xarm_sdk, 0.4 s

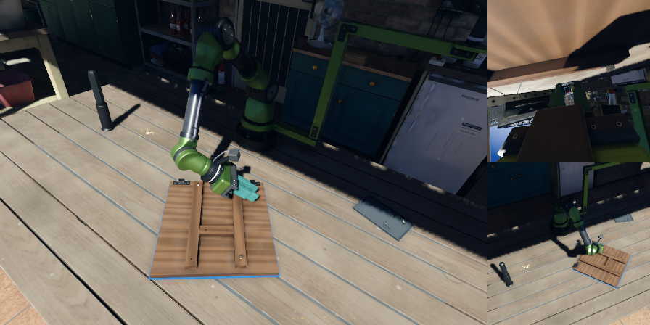R 309 177 54, -50 65 -57, -79 -61 0, 20. Camera 792 431 593, -67 -40 -62, -57 82 8
arm.set_servo_cartesian([308.9, 176.9, 53.5, -179.9, 55.1, -52.0])
arm.set_gripper_position(181)

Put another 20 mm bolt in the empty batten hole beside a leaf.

arm.set_servo_cartesian([306.5, 177.1, 47.0, -179.9, 55.1, -52.4])
arm.set_gripper_position(108)
